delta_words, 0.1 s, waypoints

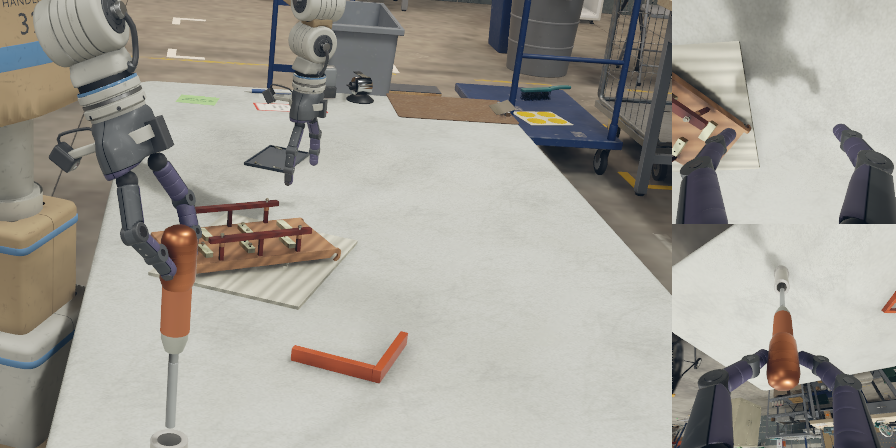R -115 427 986, 42 90 -11, 32 -4 94, 29, tips 0 -24 145, 0 21 146. L -3 641 1933, 0 100 0, 33 0 95, 114, tips 0 66 146, 0 -65 147. Base. Camera 739, 3 36 93, 100 -9 0

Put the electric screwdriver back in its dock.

R right 1 down 1 near 1 tipright 1 close 15t500524490i500466484 L right 0 ccw 1t500499500i500500500 B500499500
